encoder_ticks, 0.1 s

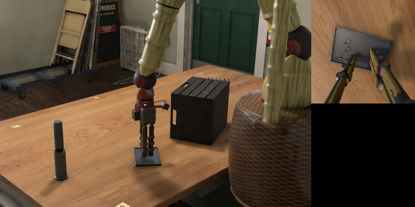R joints -27 27 47 88 0 17 -41, 472 221 39, 0 0 -100, -93 37 0, 35. Torso joints 311. Base. Camera -644 1264 778, 67 -66 -34, -70 -72 1
1746,2356,2587,3055,2046,2240,1579,35,311,0,0,2048

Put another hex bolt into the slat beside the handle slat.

1758,2357,2579,3048,2059,2257,1492,12,311,0,0,2048
